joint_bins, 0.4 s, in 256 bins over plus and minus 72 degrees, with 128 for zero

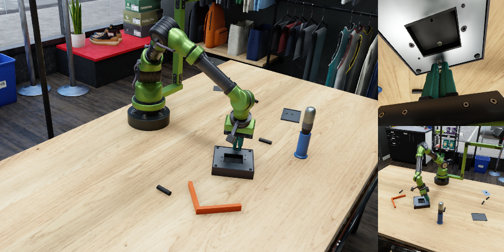R joints 40 44 44 98 -32 68 -127, 410 2 51, -15 31 -94, -92 -40 1, 6. Camera 931 -1023 732, -51 72 -48, 80 60 5

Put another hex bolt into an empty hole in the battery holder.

128 129 128 128 128 127 128 0
